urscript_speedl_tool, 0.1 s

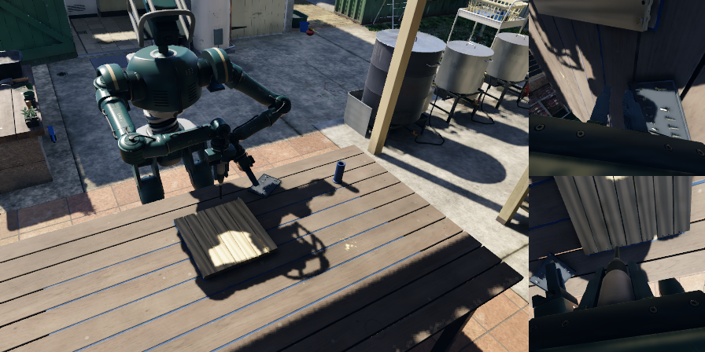R -115 917 1178, 0 100 -1, -88 0 -48, 34. L 23 1025 1275, 55 74 -39, -18 56 81, 20. Base. Camera 1104, 4 61 79, 100 -6 0

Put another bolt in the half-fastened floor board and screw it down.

speedl(in_tool([-0.009, -0.191, 0.048, 0.03, 0.01, -0.04]), a=5) # right
rq_move(199) # right
speedl(in_tool([-0.012, 0.154, -0.009, -0.02, -0.31, 1.42]), a=5) # left
rq_move(209) # left
set_base([0.000, 0.000, 0.00])
